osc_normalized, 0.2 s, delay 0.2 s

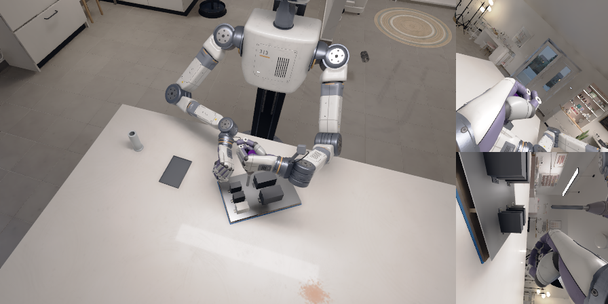R 580 -103 852, 71 -40 -58, 61 76 23, 0, tips 18 41 106, 19 54 107, 7 44 67, -10 41 59, -21 41 54. L 549 -24 1106, -62 -78 -3, -78 62 -11, 0, tips 36 -65 102, 20 -37 69, 6 -35 69, -9 -30 67, -21 -28 66. Base. Camera 1045 81 1784, -54 -16 -83, -30 95 2

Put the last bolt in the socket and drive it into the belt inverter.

[-0.047, -0.005, 0.045, -0.120, -0.100, 0.146, 1.00, 0.000, 0.000, 0.000, 0.000, 0.000, 0.000, 0.000, 0.000, 0.000, 0.000, 0.000, 0.000, 0.000, 0.000, 0.000, 0.025, -0.124, -0.023, -0.002, -0.002, -0.026, 1.00, 0.006, -0.004, -0.001, 0.000, 0.000, 0.000, -0.002, -0.001, -0.006, 0.000, 0.000, 0.000, 0.000, 0.000, 0.000, 0.000, 0.000, 0.000]
